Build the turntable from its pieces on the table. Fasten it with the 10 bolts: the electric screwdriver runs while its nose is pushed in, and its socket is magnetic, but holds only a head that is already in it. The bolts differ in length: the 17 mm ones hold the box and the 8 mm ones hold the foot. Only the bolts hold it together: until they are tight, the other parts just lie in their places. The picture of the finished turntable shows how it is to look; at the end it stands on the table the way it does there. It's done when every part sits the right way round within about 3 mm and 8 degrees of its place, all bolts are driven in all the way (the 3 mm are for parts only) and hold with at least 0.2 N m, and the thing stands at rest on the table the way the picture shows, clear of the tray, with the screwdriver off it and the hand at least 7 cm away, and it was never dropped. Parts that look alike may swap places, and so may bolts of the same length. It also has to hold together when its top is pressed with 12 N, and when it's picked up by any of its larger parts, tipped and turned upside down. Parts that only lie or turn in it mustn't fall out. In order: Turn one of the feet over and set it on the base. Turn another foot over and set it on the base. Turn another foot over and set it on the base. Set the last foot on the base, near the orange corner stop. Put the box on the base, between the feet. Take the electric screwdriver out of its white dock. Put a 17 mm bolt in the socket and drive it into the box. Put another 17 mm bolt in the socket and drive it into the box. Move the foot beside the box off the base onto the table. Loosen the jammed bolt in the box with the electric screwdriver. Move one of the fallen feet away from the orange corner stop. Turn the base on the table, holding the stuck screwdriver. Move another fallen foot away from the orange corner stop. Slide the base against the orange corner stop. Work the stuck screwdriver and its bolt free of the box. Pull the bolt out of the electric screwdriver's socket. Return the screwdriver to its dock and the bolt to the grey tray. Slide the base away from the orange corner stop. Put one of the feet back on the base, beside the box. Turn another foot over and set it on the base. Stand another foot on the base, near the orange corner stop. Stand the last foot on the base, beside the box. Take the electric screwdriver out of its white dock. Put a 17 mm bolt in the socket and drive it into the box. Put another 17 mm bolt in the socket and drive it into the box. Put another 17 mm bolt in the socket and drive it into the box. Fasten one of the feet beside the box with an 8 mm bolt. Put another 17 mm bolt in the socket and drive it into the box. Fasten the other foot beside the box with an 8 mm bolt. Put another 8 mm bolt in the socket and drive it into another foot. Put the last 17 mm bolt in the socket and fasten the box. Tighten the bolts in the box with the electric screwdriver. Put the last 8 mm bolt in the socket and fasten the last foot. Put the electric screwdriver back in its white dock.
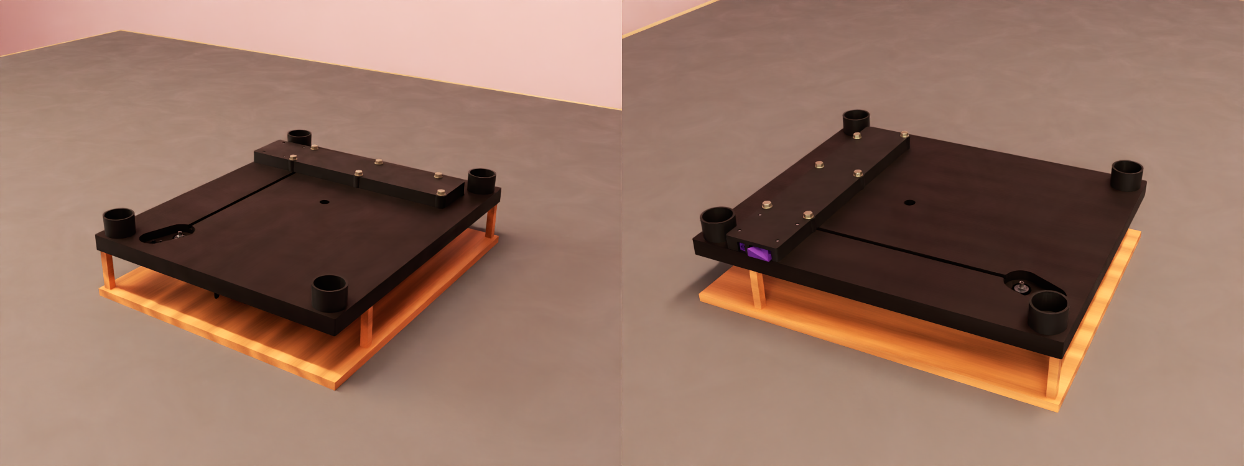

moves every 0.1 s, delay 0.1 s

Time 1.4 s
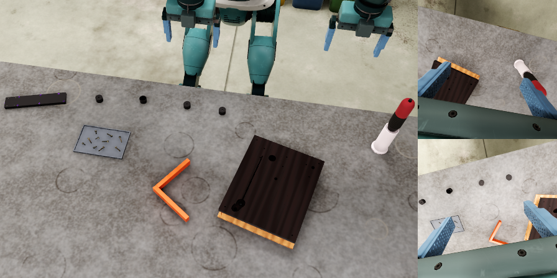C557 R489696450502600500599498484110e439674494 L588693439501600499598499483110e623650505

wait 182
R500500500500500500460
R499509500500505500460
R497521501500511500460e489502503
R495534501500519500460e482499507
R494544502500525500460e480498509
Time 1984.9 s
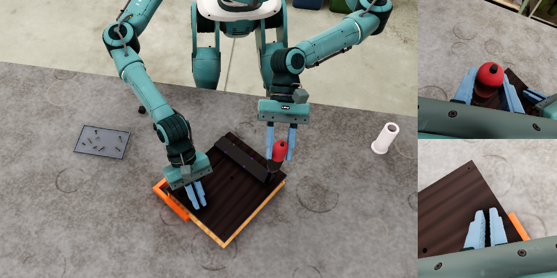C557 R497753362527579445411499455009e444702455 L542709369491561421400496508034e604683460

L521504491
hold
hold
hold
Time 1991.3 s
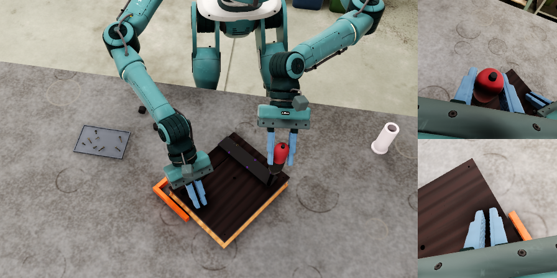C557 R497753363527579445411499455009e444702455 L542709365494565424400498506034e598682459

hold
L512504492
hold
hold
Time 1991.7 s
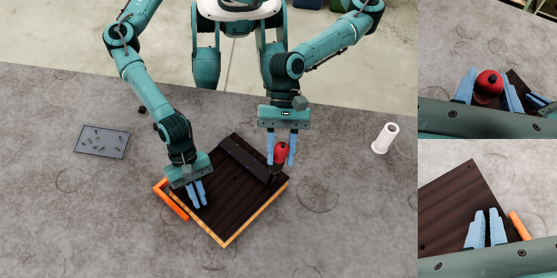C557 R497753363527579445411499455009e444702455 L543709365494565424400498506034e598682459

hold
L512503493
hold
hold
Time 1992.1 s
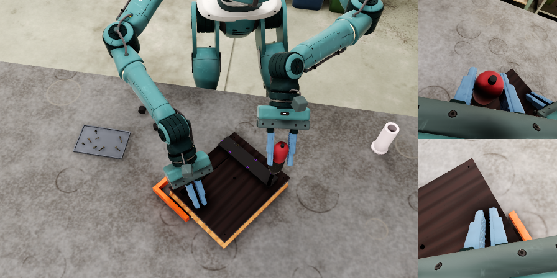C557 R497753363527579445411499455009e444702455 L542709365494565425400498506034e598682459

hold
hold
hold
R491529503 L512504492500498500500
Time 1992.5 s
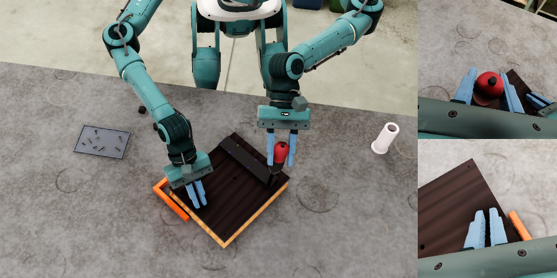C557 R497753363527579445411499455009e444702456 L542709365494565424400498506034e598682459

L513504490501498500500
R491529504 L512504490501498500500
R491529505 L512504489501498499500
hold
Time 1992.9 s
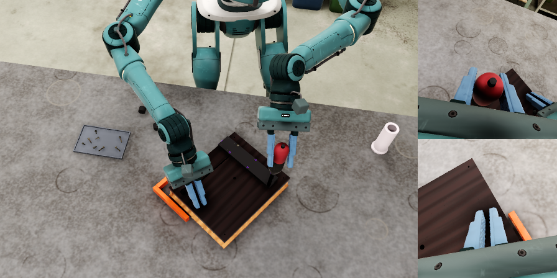C557 R497753363527579445411499455009e444702456 L543709364494567426400498506034e596682459

hold
L511503492500498499500
hold
L511504493
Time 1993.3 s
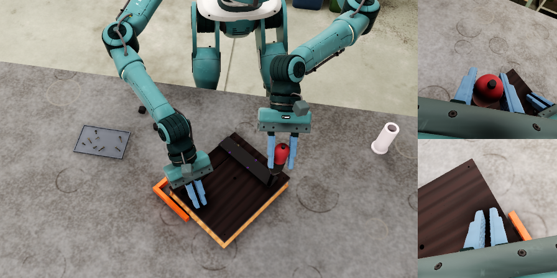C557 R497753363527579444411498455010e443702456 L543709363494568427400497505034e595682459

L511503494
hold
hold
hold
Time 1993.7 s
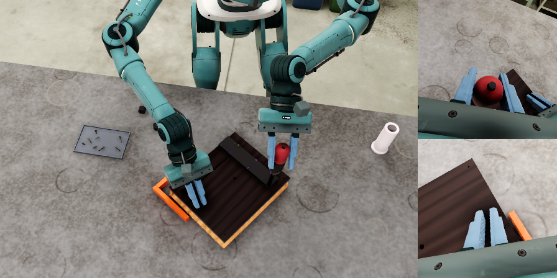C557 R497753363527579444411498455010e443702456 L543709363495568427400497505034e595682459

hold
hold
L509504493
L509503494
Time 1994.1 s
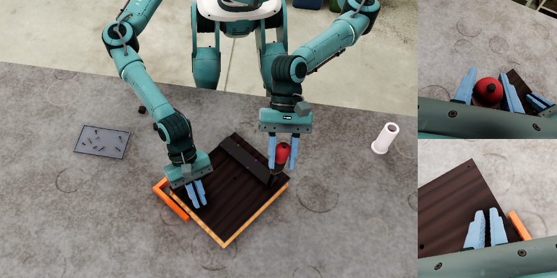C557 R497753363527579444411499455010e443702456 L543709363494568427400497505034e595682459

hold
hold
hold
hold
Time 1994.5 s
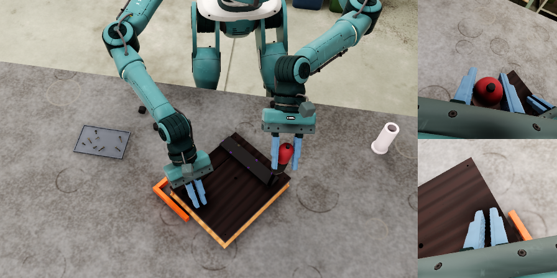C557 R497753363526579445411498455010e443702456 L545709363494568427400496504034e596682459

hold
hold
hold
hold
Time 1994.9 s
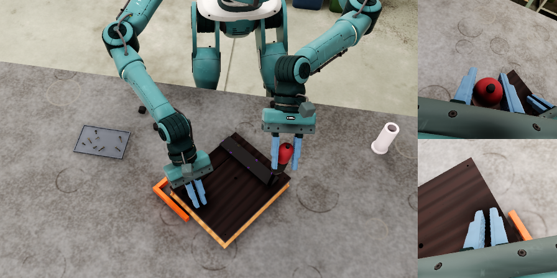C557 R497753363526579445411498455010e443702456 L545709363494568427400495504034e596682459

hold
hold
hold
hold
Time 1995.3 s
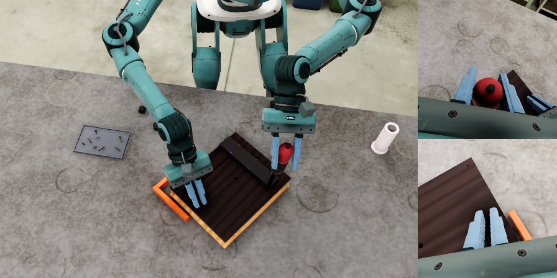C557 R497753363526579445411498455010e443702456 L545709363494568427400495504034e596682459

hold
hold
hold
hold
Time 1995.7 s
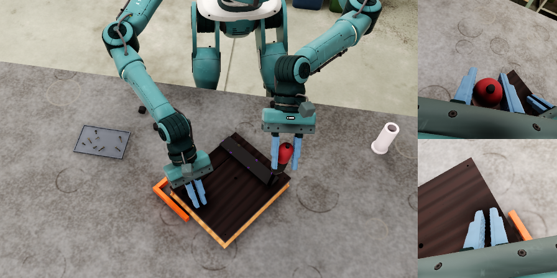C557 R497753363526579445411498455010e443702456 L545709363494568427400496504034e596682459

hold
hold
hold
hold
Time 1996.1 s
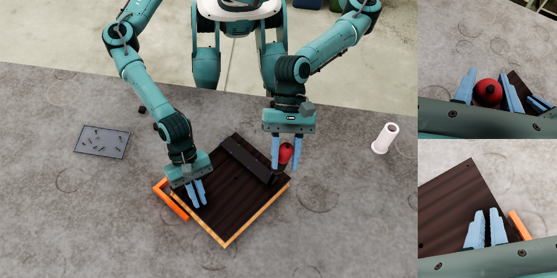C557 R497753363526579445411498455010e443702456 L545709363494568427400496504034e596682459

hold
hold
hold
hold
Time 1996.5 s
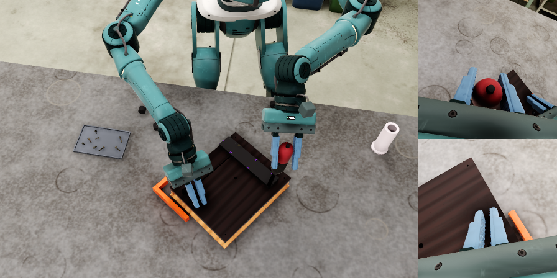C557 R497753363526579445411498455010e443702456 L545709363494568427400496504034e596682459

hold
hold
hold
hold
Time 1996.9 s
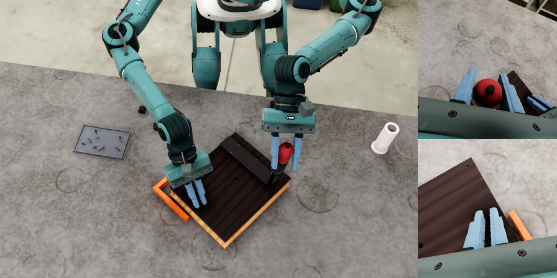C557 R497753363526579445411498455010e443702456 L545709363494568427400496504034e596682459

hold
hold
hold
hold
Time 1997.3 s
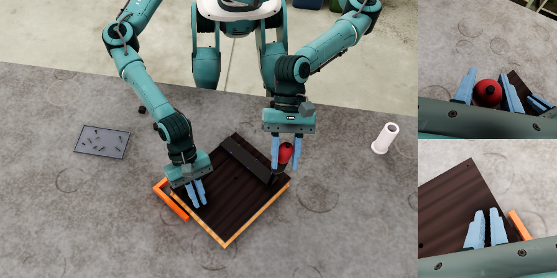C557 R497753363526579445411498455010e443702456 L545709363494568427400496504034e596682459

L503506495
L503505495
hold
hold
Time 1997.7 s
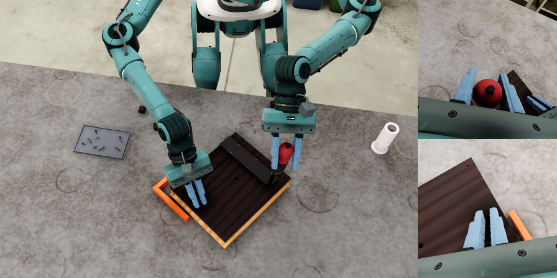C557 R497753363526579445411498455010e443702456 L545709363494568427400495504034e596682459

hold
hold
L503505496
hold
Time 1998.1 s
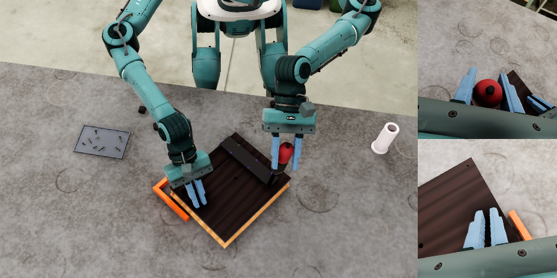C557 R497753363526579445411498455010e443702456 L545709363494568427400496504034e596682459

hold
hold
hold
hold
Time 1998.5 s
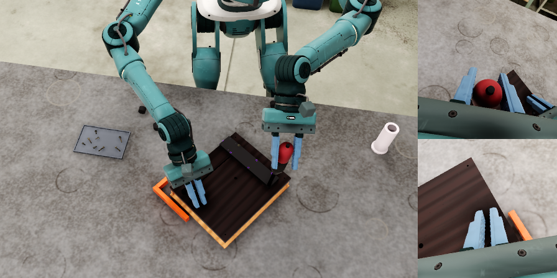C557 R497753363526579445411498455010e443702456 L545709363494568427400495504034e596682459

hold
hold
hold
hold
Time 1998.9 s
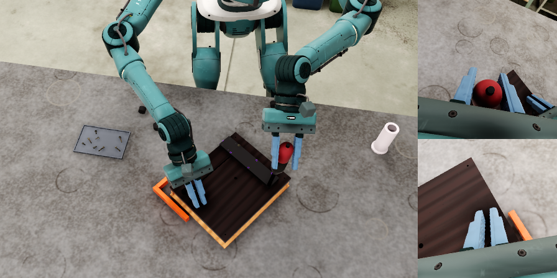C557 R497753363526579445411498455010e443702456 L545709363494568427400495504034e596682459

hold
hold
hold
hold
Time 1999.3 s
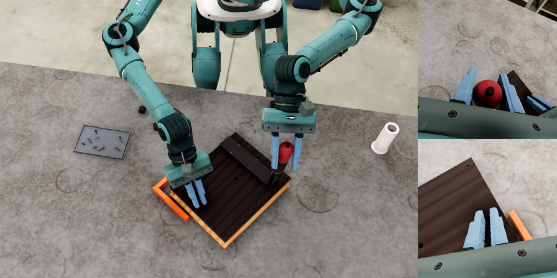C557 R497753363526579445411498455010e443702456 L545709363494568427400495504034e596682459

hold
hold
hold
hold
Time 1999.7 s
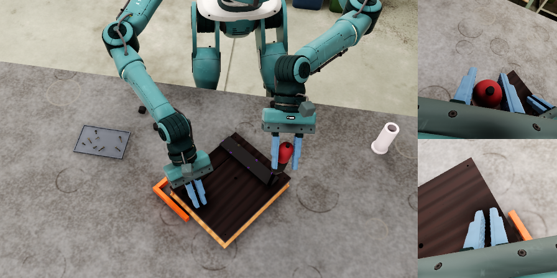C557 R497753363526579445411498455010e443702456 L545709363494568427400495504034e596682459

hold
hold
hold
hold
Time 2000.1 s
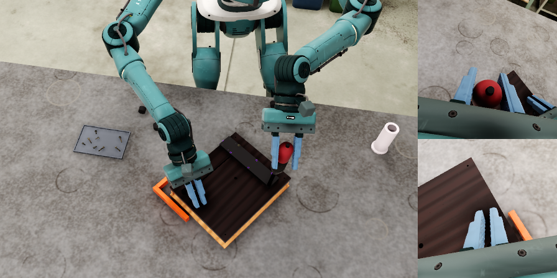C557 R497753363526579445411498455010e443702456 L545709363494568427400496504034e596682459

hold
hold
L503505496499500497500
L503505497
